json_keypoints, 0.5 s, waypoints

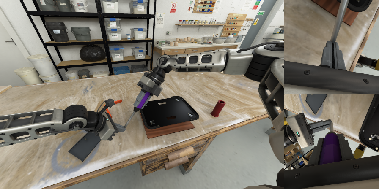R 439 -132 197, -17 62 -76, 20 -74 -65, 29. L 415 -38 99, 16 -60 -78, -97 -26 0, 2. Base. Head -20 35. Camera 123 -30 487, 77 -28 -57, -34 -94 0
{"right": {"points": [459.3, -207.2, 288.6, 434.6, -114.5, 212.6, 444.4, -150.3, 181.2]}, "left": {"points": [394.9, 34.9, 192.4, 404.2, -40.4, 98.9, 425.0, -34.8, 98.9]}, "base": [0.0, 0.0, 0.000], "head": [-0.351, 0.612]}

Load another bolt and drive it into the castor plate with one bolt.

{"right": {"points": [459.1, -207.1, 288.9, 436.8, -124.9, 203.7, 440.9, -139.8, 190.6]}, "left": {"points": [395.2, 34.2, 193.0, 398.2, -42.9, 99.5, 431.6, -33.9, 99.5]}, "base": [0.0, -0.1, 0.000], "head": [-0.349, 0.612]}
